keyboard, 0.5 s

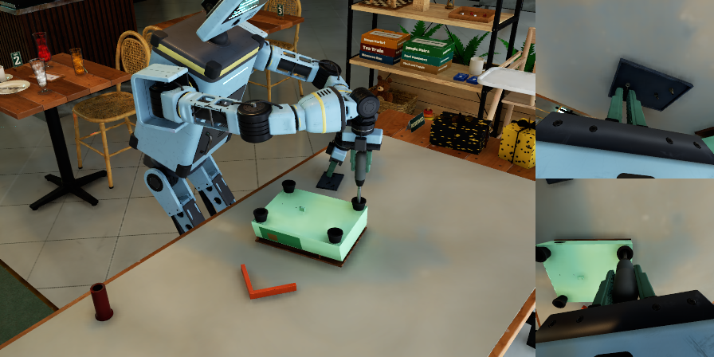R 248 826 1461, 0 100 1, 96 0 -28, 32. L 192 1040 1806, -33 94 8, -24 0 -97, 9. Base. Camera 1060, -2 51 86, 100 4 0

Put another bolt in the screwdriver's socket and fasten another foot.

R> x32 L> a1 f5 s1
